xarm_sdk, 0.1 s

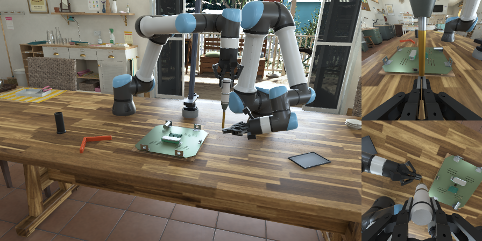R 366 242 1069, 1 -1 -100, 34 -94 1, 35. L 369 265 846, 0 -96 -28, -100 0 0, 2. Camera 1522 347 1338, -90 -24 -37, -26 96 1
right.set_servo_cartesian([366.2, 241.6, 1068.9, 179.6, -0.1, 20.1])
right.set_gripper_position(347)
left.set_servo_cartesian([368.5, 265.2, 846.0, -179.0, -74.0, -90.9])
left.set_gripper_position(17)

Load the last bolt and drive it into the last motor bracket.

right.set_servo_cartesian([366.3, 241.5, 1068.9, 179.6, -0.2, 10.6])
right.set_gripper_position(228)
left.set_servo_cartesian([368.6, 265.1, 846.7, -178.9, -74.1, -90.9])
left.set_gripper_position(0)
